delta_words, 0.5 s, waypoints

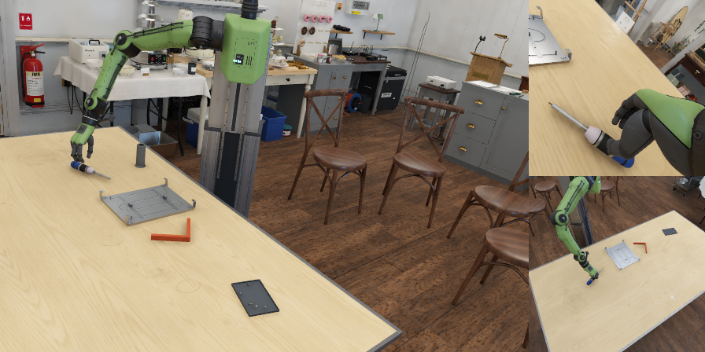R -627 825 1810, 5 99 12, -39 13 -91, 27, tips 16 29 123, 23 70 124, 6 72 123, -10 40 63. Base. Camera 1657, 6 40 91, 99 -15 0

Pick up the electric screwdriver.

R left 1 down 6 away 6 cw 2 open 32t499481501i501513501m500512502r500500503
